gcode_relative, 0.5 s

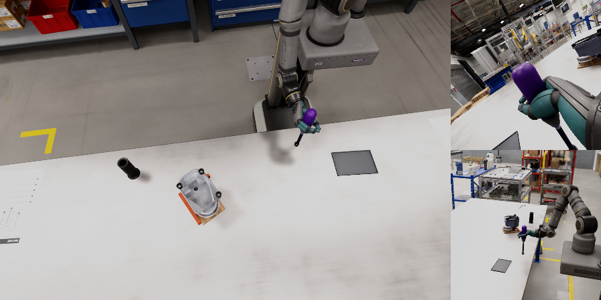R 478 -127 153, 64 73 -22, 75 -66 -1, 0, tips 13 37 102, 18 48 103, 3 38 103. Base. Camera 897 -441 870, -46 0 -89, 8 100 -4

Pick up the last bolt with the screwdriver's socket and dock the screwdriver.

G91 G1 X0.0 Y0.1 Z1.6
